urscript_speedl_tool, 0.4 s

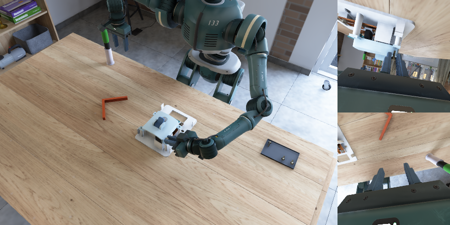R -228 761 1105, 0 100 0, -82 0 58, 53. L 1 934 676, -71 47 53, -59 3 -81, 13. Base. Camera 1027, 0 75 66, 100 0 0

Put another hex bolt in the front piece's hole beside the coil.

speedl(in_tool([0.000, 0.000, 0.000, 0.00, 0.00, 0.00]), a=5) # right
rq_move(133) # right
speedl(in_tool([0.014, 0.000, 0.005, 0.01, 0.01, 0.03]), a=5) # left
rq_move(255) # left
set_base([0.000, 0.000, 0.000])
